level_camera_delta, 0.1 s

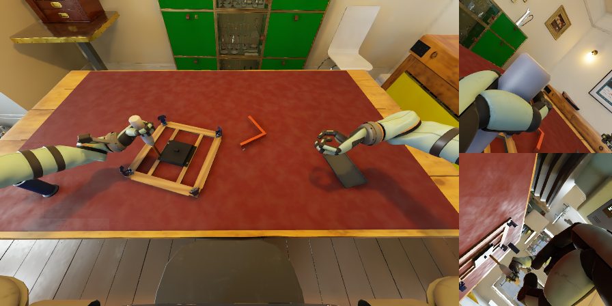R 268 372 299, -80 23 56, -54 15 -83, 1, tips 14 29 90, 15 50 92, 6 37 62. L -234 366 320, 97 -5 -24, -24 6 -97, 0, tips 31 -55 85, 17 -29 60, 5 -28 60. Base. Head 0 46. Camera 542, 0 84 55, 100 0 0

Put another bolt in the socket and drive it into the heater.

R500500500500500500501t500500500i500499500m500500500 L498502501500500499500t499496497i502492485m500490488 B500500500 E499500
